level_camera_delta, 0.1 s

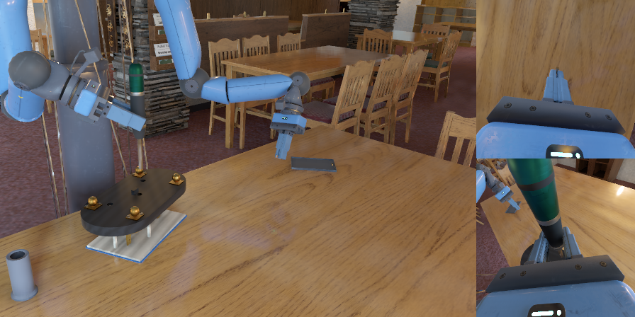R -201 278 869, 87 46 16, 19 0 -98, 30. L 145 481 1202, -21 87 -44, -75 15 65, 2. Base. Camera 573, 1 38 92, 100 -3 0

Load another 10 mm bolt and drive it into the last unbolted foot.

R496487519500500500471 L460485466489503508498 B500500500
